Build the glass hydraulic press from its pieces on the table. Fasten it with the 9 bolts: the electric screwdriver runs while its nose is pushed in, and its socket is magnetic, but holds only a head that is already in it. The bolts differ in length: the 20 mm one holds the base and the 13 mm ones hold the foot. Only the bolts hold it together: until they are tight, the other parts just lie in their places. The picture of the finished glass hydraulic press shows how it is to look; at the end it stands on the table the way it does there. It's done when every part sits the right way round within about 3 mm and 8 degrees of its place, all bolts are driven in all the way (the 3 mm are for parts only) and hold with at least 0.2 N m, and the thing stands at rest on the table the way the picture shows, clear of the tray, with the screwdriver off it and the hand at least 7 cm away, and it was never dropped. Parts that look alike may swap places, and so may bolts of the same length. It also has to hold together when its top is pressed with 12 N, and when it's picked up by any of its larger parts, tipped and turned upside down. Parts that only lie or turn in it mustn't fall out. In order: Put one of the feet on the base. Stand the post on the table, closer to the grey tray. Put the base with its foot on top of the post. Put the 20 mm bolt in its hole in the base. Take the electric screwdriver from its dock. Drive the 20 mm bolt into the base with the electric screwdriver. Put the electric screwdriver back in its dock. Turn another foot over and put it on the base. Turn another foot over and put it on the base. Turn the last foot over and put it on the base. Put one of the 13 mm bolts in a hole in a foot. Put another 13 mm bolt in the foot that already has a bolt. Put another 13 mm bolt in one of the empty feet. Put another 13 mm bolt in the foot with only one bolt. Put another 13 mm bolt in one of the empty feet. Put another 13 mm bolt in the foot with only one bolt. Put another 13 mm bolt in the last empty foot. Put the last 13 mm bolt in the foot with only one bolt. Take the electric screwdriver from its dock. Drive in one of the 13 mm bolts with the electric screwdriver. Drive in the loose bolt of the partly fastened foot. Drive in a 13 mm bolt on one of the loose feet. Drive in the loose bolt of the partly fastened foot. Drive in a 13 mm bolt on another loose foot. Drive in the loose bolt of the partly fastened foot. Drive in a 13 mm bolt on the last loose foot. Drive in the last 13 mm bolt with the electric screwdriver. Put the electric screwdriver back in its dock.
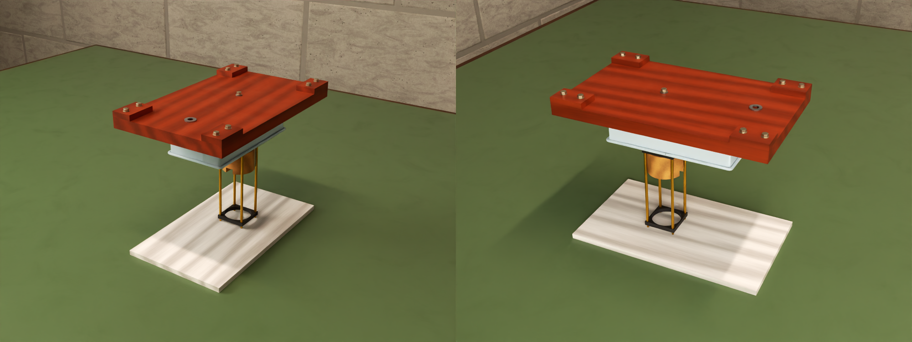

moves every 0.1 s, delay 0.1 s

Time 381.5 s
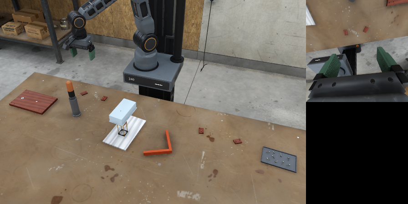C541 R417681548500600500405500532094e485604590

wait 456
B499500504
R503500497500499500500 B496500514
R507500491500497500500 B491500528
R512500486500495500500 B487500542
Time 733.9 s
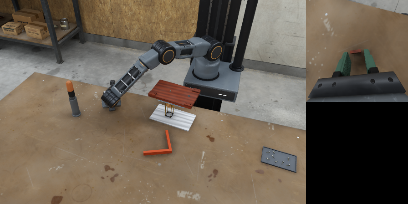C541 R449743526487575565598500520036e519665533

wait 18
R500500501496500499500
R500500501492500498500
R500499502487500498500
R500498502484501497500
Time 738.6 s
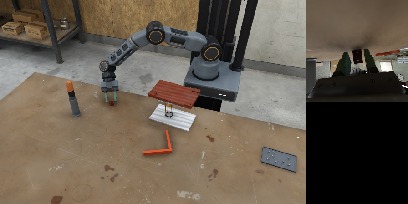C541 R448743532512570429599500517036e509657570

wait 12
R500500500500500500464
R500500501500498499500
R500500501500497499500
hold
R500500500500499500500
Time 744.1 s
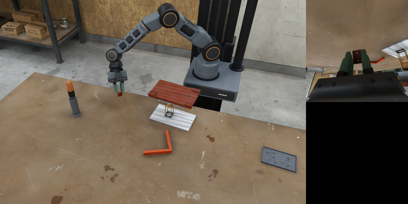C541 R462723529510591459593507537023e525631563

R526479498514492508500
R527479498514491509500
R527479498515491509500
R527480498515491509500
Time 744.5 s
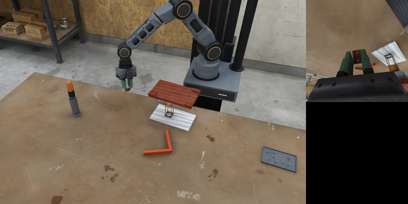C541 R473714528501598480586509550023e538619560

R527481498514491510500
R528481498513491510500
R528481499513491510500
R528482499513491510500
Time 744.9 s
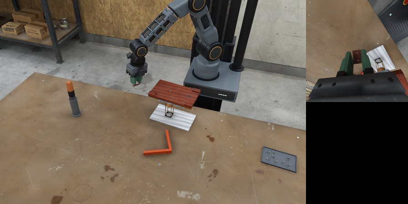C541 R485706527487599500577510563023e553611559

R528483499513491510500
R528484500513491510500
R527485500512491510500
R527486500512491510500
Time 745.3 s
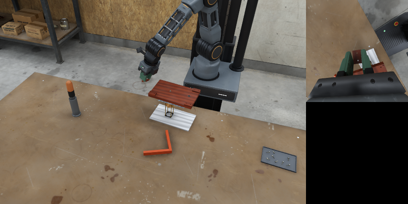C541 R497699527471595515566508575023e567606561

R526488501512491511500
R525490502511492511500
R523492502510493510500
R521494501509493509500
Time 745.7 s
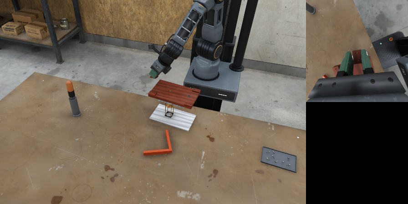C541 R508694527454585526555505583023e577604566

R519497501508493509500
R517500501507494508500
R514503501506495507500
R509506500504496505500
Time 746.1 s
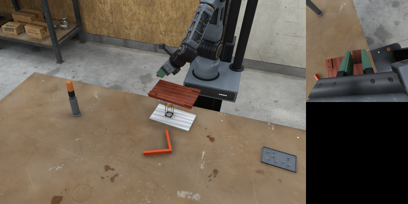C541 R516693528441575530546501589023e582603569

R505511500
R501513501501500500500
R500512500
R500508500
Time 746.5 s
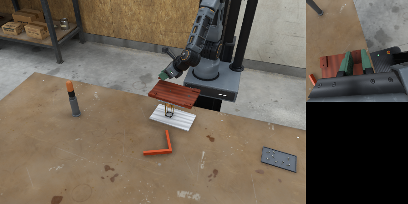C541 R518697528438572531544500590023e580603567

R500504500
hold
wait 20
R500501500
R500503500
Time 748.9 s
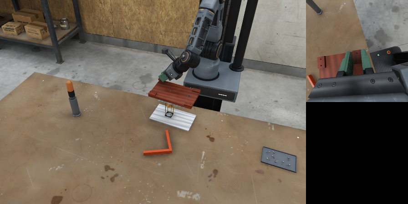C541 R518699528438572531544500590023e579604565

R500505500
R500506500
R500506500
hold
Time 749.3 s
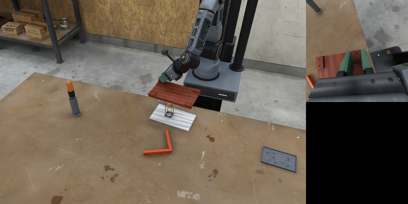C541 R518701528438572531544500590023e579604564

hold
R500500500
hold
R500500500500500500515
R500500500500500500511
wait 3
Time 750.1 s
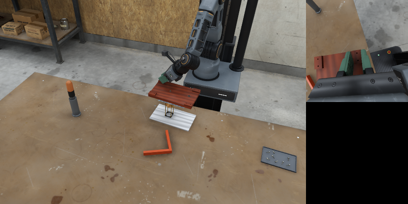C541 R518702528438572531544500590026e578604563

hold
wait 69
R500497500
R500494500
R500490500
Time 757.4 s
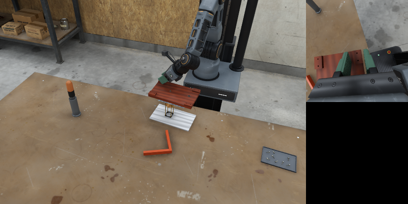C541 R518701528438572531544500590034e578604564

R500487499
R504486494500499499500
R510488488500499497480
R516492483500499496500
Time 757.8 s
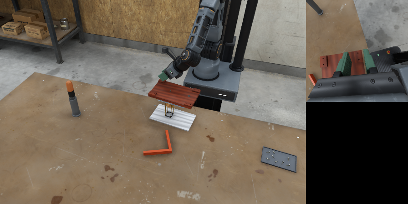C541 R519696527438573530544500590034e581603567

R519494478500498495500
R523496474500498494500
R527497472499498493500
R531499469499497493500
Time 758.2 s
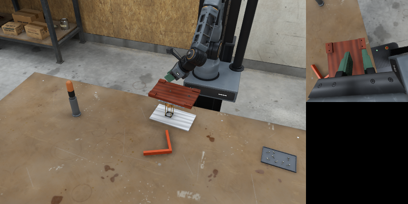C541 R527693518443577529541497591022e581603566

R533501468499497492500
R535503466500496492500
R537504465500496491500
R538505464499497491500
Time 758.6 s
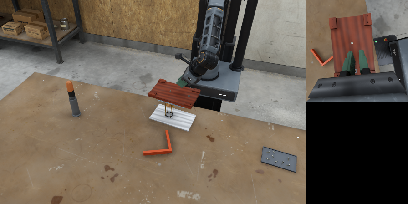C541 R541693505450583525536493593014e581604560

R539505464499497491500
R540507464499496490500
R541509464498496490500
R541511465498496490500
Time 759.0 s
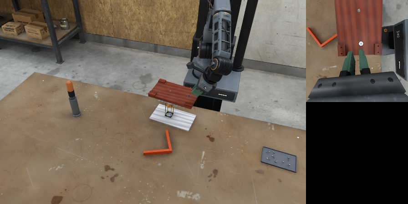C541 R558695489460589522530490595014e583607550

R542513465499496490500
R543514466499496490500
R544514467498496490500
R545515468498496490500
